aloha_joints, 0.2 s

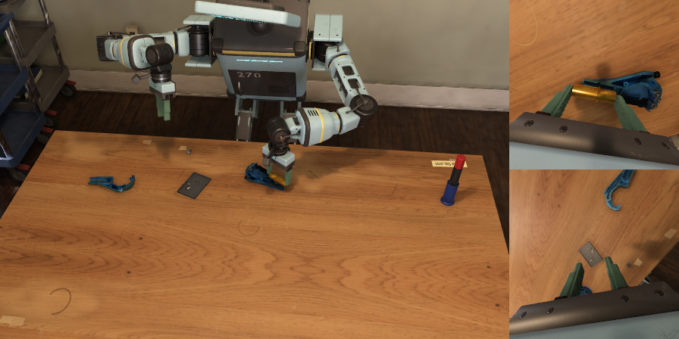R joints 138 66 -84 124 -88 94 -73, 466 -299 1031, 34 1 -94, -72 -65 -26, 40. L joints 106 27 -81 98 77 -94 32, 511 103 818, 1 0 -100, -59 -81 -1, 77. Torso joints 359. Base. Camera 1874 229 2157, -72 -11 -69, -13 99 -3
[1.843, 0.476, -1.418, 1.703, 1.345, -1.632, 0.567, 0.70, 2.413, 1.151, -1.465, 2.161, -1.538, 1.633, -1.267, 0.36, 0.359, 0.000, 0.000, 0.000]

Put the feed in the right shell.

[1.843, 0.476, -1.417, 1.703, 1.347, -1.633, 0.566, 0.61, 2.414, 1.149, -1.463, 2.159, -1.540, 1.642, -1.294, 0.36, 0.359, 0.000, 0.000, 0.000]
